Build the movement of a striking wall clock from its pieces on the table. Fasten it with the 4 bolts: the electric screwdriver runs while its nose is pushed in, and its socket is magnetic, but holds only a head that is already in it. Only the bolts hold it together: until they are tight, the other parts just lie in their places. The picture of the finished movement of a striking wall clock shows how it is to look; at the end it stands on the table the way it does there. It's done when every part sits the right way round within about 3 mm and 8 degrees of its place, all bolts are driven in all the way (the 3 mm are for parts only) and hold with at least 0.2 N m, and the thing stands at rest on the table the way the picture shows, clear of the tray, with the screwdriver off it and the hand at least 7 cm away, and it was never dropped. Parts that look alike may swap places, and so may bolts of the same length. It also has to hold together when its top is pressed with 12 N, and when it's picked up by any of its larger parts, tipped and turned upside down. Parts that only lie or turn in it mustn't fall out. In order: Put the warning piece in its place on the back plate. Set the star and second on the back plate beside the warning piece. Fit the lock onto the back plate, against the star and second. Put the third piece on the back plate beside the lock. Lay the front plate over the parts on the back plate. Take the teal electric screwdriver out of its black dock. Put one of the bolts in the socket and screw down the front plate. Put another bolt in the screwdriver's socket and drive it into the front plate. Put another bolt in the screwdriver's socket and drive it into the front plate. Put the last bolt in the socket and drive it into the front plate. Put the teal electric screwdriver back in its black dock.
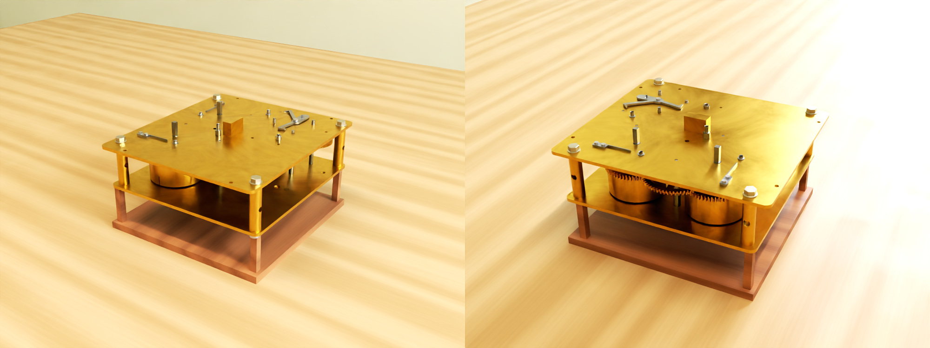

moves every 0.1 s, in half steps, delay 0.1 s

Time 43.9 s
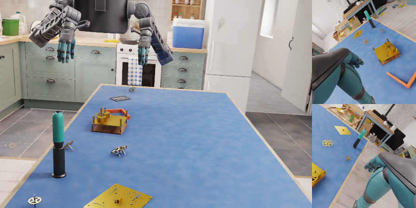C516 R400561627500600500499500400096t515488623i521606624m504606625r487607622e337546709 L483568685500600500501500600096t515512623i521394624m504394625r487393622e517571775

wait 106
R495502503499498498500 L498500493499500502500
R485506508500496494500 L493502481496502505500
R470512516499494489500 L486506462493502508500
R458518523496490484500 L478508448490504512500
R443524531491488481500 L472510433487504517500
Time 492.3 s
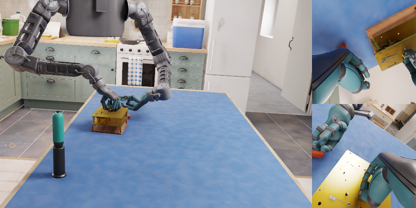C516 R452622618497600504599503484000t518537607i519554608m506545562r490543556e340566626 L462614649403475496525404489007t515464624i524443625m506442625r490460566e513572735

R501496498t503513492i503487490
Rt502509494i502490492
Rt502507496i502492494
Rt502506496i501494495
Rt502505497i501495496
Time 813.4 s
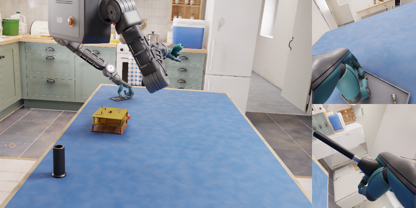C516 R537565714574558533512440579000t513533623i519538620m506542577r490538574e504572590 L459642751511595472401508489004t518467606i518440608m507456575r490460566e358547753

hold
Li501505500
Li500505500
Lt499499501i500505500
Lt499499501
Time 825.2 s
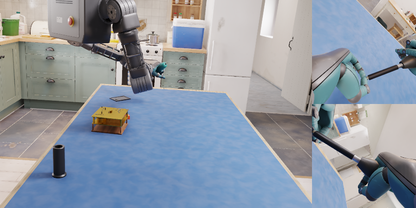C516 R517595734574558534512440579000t513533623i519538621m506542576r490538574e487579607 L484609748515539409418453466000t519462606i519449608m507455564r490457556e378547755

L502498499
hold
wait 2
L500500500
L499500498
hold
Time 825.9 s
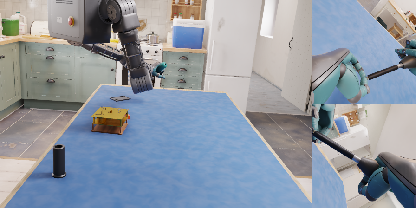C516 R517595734574558534512439579000t513533623i519538621m506542576r490538574e487579607 L484609748515539409418453466000t518462606i519449608m507455564r490457556e378547755

L500500500
L504502501
L504502499
hold
L501500498
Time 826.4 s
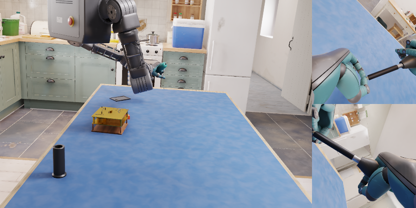C516 R517595734574558534512440579000t513533623i519538621m506542576r490538574e487579607 L484610748515539409418453466000t518462606i519449608m507455564r490457556e378547755

L499498498
L499498498
hold
hold
L502498501
L502498501503496497500
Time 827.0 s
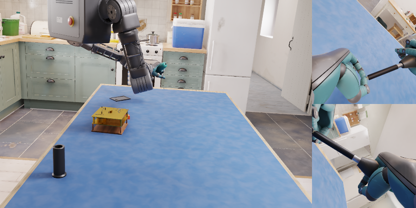C516 R517595734574558534512440579000t513533623i519538621m506542576r490538574e487579607 L484609748515539409418453466000t518462606i519449608m507455564r490457556e377547755

L502498499512488487500
L501498498518482480500
L496500499521478479500
L498500499521478477500
L498500499521478477500
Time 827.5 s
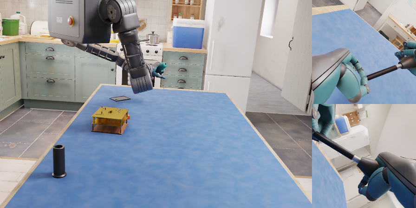C516 R517595734574558534512440579000t513533623i519538621m506542576r490538574e487579607 L485609748533547418419470450000t519462606i519449608m507455564r490457556e369548755

L498500499521478479500
L498500499521478479500
L498500499521480477500
L499500498521480477500
L499500496521478477500
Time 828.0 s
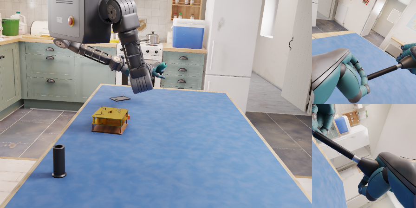C516 R517595734574558533512440579000t513533623i519538621m506542576r490538574e487579607 L485609749559552439428500431000t519462606i519449608m507455564r490457556e357552749

L501500496521478477500
L502500494519478479500
L504498493519480477500
L504496495521480477500
L499502496519478479500i500503499e527598304
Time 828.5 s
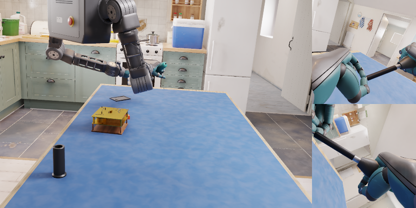C516 R517595734574558534512439579000t513533623i519538621m506542576r490538574e487579607 L486608749577549459443525422000t518462606i519449608m507455564r490457556e352566731

L498502499521476477500e558572304
L498504501521476477500
L499504498521478477500
L499502498521478477500e591506375
L501500498518482482500t500495497
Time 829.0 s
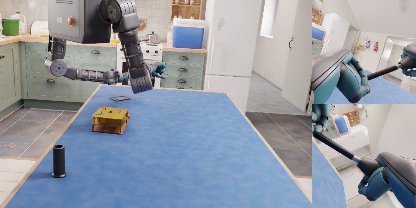C516 R517595734574558533512440579000t513533623i519538621m506542576r490538574e487579607 L486609750592537485467549420000t519462606i519448608m507455564r490457556e366582685

L500500500509490490500
hold
hold
hold
hold
hold
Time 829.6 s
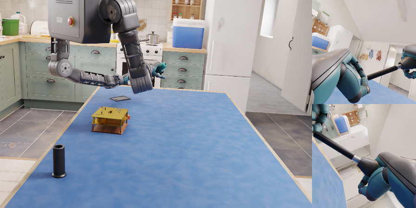C516 R517595734574558533512440579000t513533623i519538621m506542576r490538574e487579607 L486608750594532493475556421000t519462606i519448608m507455564r490457556e376582674

L502498499t500496498r500500501e493502508
hold
Lm500501501
L502500501
L499502504r500501501e493502510
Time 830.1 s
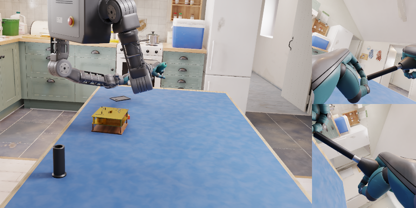C516 R517595734574558533512440579000t513533623i519538621m506542576r490538574e487579607 L486608750594532493475556421000t518462606i519448608m507456564r490457557e375582675

L496504505m500500501
L494506507e490502514
L494506507
L493508510e489502516
L491508510
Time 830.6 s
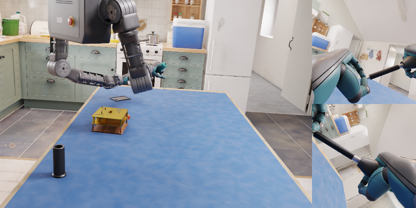C516 R517595734574558533512440579000t513533623i519538621m506542576r490538574e487579607 L485609751594532493475556421000t518462606i519449608m507456565r490458558e373582677

L491508508e490500514
L494506505t500499500i501503498
L499504504
hold
Lr500500501
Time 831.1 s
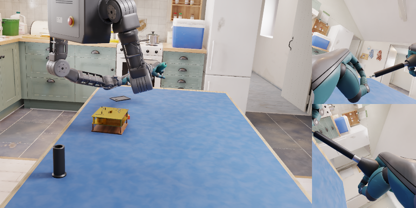C516 R517595734574558534512440579000t513533623i519538621m506542576r490538574e487579607 L483611753594532493475556421000t518461605i520450608m507456565r490458558e371583680

Lt499498499
hold
hold
hold
hold
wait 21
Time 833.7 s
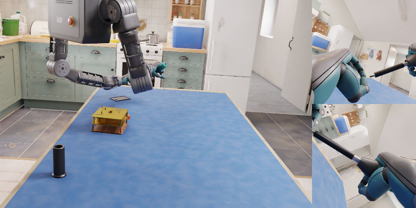C516 R517595734574558534512440579000t513533623i519538620m506542576r490538574e487579607 L483611753594532493475556421000t518460605i520450608m507456565r490458559e371583680

hold
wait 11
B500500498
B500500497
B500500495
B501500494
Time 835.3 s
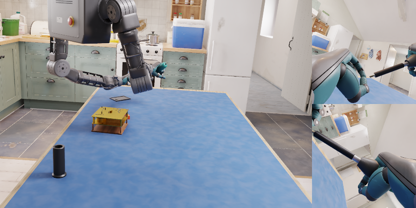C516 R517595733574558533512440579000t513533623i519538620m506542576r490538574e487579607 L484611752594532492475556421000t518460605i520450608m507456565r490458559e371583680

B501501493
B500501492
B500501490
B501500489
B501500488
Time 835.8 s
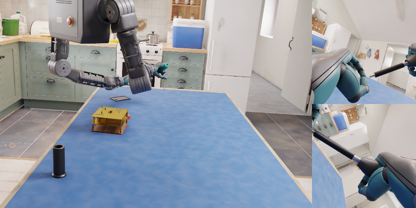C516 R520595730575558531515440578000t513533623i519538620m506542576r490538574e486579605 L487611750594532489472556422000t518460605i520450608m507456565r490458559e372583682

B501501487
L498500499 B501501486
B501501485
B501501484
B501501483
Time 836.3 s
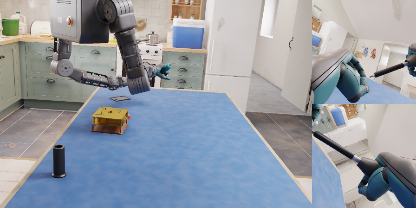C516 R525595726577558527519439577000t513533623i519538620m506542576r490538574e485579602 L493611747594532485468556423000t518460605i520450608m507456565r490458559e375583684

B501502483
B501502483
B501501482
B501501482
B501501481
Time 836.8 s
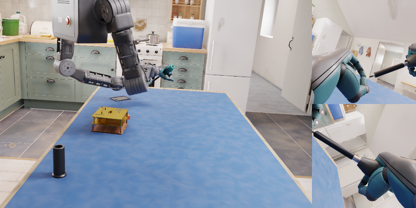C516 R530595719578558522524439576000t513533623i519538620m506542576r490538574e482579599 L500611743592532479463556426000t518460605i520450608m507456565r490458559e378583687

B501502481
B501502482
B501501482
B501501482
B501502482
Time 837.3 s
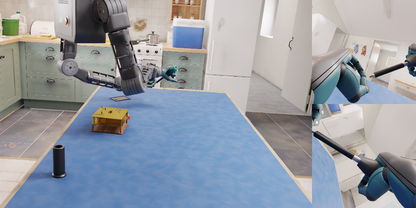C516 R536595712580558517529439574000t513533623i519538620m506542576r490538574e479579595 L507611737591532473459556428000t518460605i520450608m507456565r490458559e381583690

Ri505478484 B501502483
B501501484
B501501484
B501502485
B501502486
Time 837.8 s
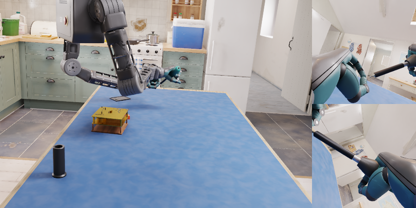C516 R540595705581558512533440572000t513533623i519538620m506542576r490538574e476579592 L513611732589532467454556431000t518460605i520450608m507456565r490458559e384583693

B501501487
B500501488
B500501489
B501501490
B501501491
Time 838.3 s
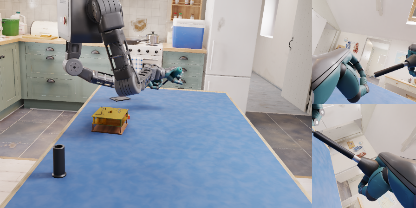C516 R543595700581558508537440571000t513533623i519538620m506542576r490538574e474579589 L517611728587532463451556433000t518460605i520450608m507456565r490458559e387583696

B500501492
B500500494
B500500495
B500501496
hold
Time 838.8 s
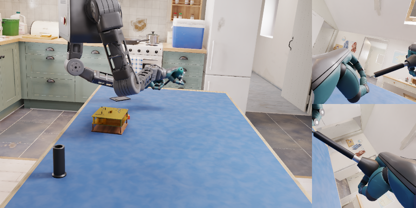C516 R544595697581558506538440570000t513533623i519538620m506542576r490538574e473579588 L519611726586532461450556434000t518460605i520450608m507456565r490458559e388583696

hold
B500500499
B500500498
B500500496
B500500495
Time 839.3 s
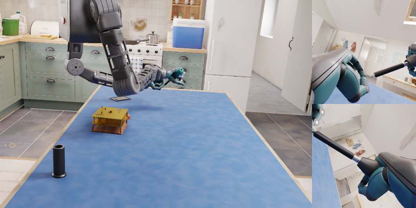C516 R544595696581558506539440570000t513533623i519538620m506542576r490538574e472579588 L519611726586532460449556435000t518460605i520450608m507456565r490458559e388583697

B501501494
B501501493
B500501491
B500501489
B501501488
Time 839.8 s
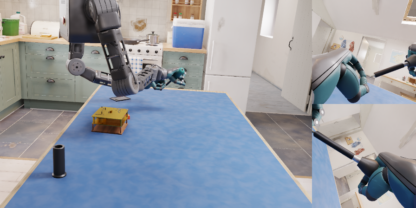C516 R546595693581558503541440568000t513533623i519538620m506542576r490538574e470579587 L522611723585532458447556436000t518460605i520450608m507456565r490458559e390583698

B501501488
B500501487
B500502486
B501502485
B501502484
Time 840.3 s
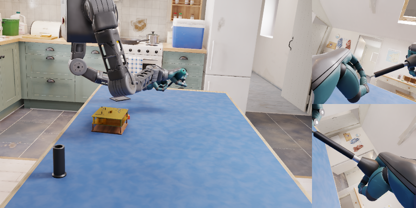C516 R548595687581558499544440567000t513533623i519538620m506542576r490538574e468579585 L525611719583532454444556439000t518460605i520450608m507456565r490458559e392583699

B501502483
B501502483
B500502483
B500502482
B501502481
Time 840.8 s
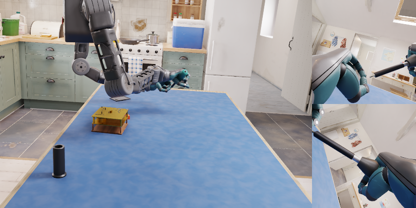C516 R550595680581558494548439564000t513533623i519538620m506542576r490538574e465579583 L530611713580532449441556442000t518460605i520450608m507456565r490458559e396583702

B501502481
B501502482
B501502482
B500502482
B500502482
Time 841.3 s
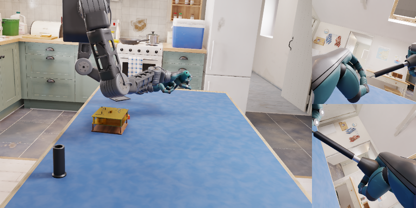C516 R553595672581558489552439560000t513533623i519538620m506542576r490538574e461579581 L534611706576532444437556446000t518460605i520450608m507456565r490458559e400583704

B501502483
B501503483
B500503484
B500502484
B500501485
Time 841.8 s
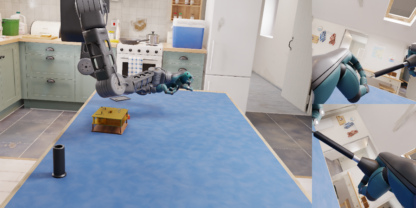C516 R554595665580558484556440557000t513533623i519538620m506542576r490538574e456579579 L538611699572532439434556450000t518460605i520450608m507456565r490458559e404583706

B500501486
B501502487
B501502488
B500502489
B500501491
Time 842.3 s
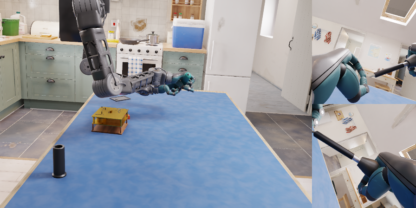C516 R555595658579558480558439554000t513533623i519538620m506542576r490538574e453579578 L541611694569532436431556454000t518460605i520450608m507456565r490458559e407583707

B500501492
B500501493
B500501494
B500500495
hold
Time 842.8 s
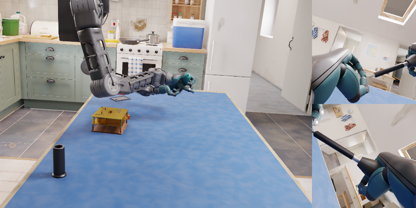C516 R555595655578558478560440553000t513533623i519538620m506542576r490538574e451579577 L541611691568532434430556456000t518460605i520450608m507456565r490458559e408583708

B500500499
B500501499
hold
B500500497
B500500496
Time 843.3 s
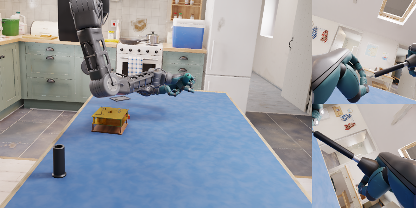C516 R555595654578558477560440552000t513533623i519538620m506542576r490538574e450579577 L542611690567532433430556456000t518460605i520450608m507456565r490458559e409583708

B500501494
B500501493
B500501492
B500501491
B500501490
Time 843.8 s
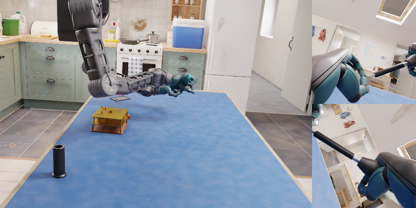C516 R555595651578558476561440551000t513533623i519538620m506542576r490538574e449579577 L543611687566532432429556458000t518460605i520450608m507456565r490458559e410583708

B500502488
B500502487
B500502486
B500502486
B500502485
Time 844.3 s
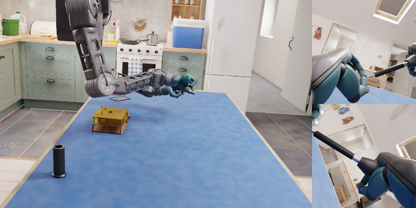C516 R555595645576558472564440548000t513533623i519538620m506542576r490538574e445579576 L544611682562532428427556461000t518460605i520450608m507456565r490458559e413583709

B500502484
B500502483
B500502482
B500502482
B500503482
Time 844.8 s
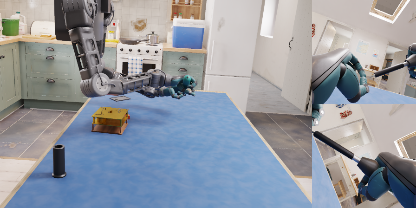C516 R555595638575558467566439544000t513533623i519538620m506542576r490538574e441579575 L546611675558532425425556466000t518460605i520450608m507456565r490458559e416583710

B500503482
B500503482
B500502482
B500502482
B500502482
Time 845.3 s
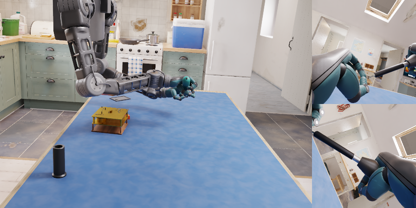C516 R554595630572558463569439539000t513533623i519538620m506542576r490538574e436579575 L548611668553532421422556471000t518460605i520450608m507456565r490458559e420583711

B500503482
B499503482
B499502483
B500502484
B500502485
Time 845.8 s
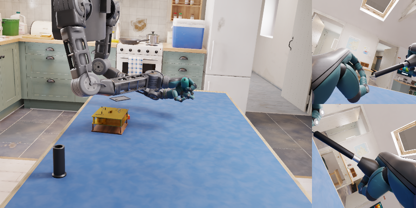C516 R552595621569558458572440534000t513533623i519538620m506542576r490538574e430579575 L548611659547532418421556476000t518460605i520450608m507456565r490458559e425583712

B500502486
B500502486
B499501487
B499501488
B500501490
